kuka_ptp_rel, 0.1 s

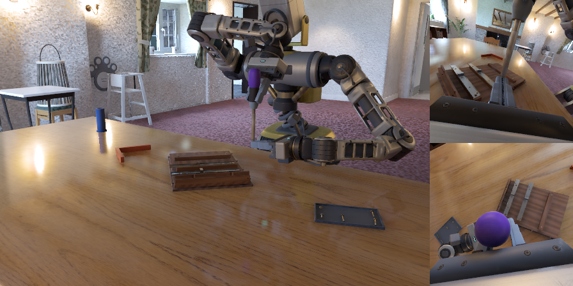R joints 120 -3 -94 96 90 -92 109, 399 82 1002, 50 -10 -86, -19 -98 0, 29. L joints 19 44 -27 102 128 -63 100, 400 93 864, 1 -100 -9, -100 -1 0, 2. Torso joints 313. Base. Camera 1312 636 1151, -77 -59 -26, -61 79 0

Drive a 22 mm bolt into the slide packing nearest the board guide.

R: GRIP(0.0)
L: PTP_REL {A1 0.05, A2 -0.07, A3 0.06, A4 0.01, A5 0.14, A6 -0.01, A7 0.12}
L: GRIP(0.0)
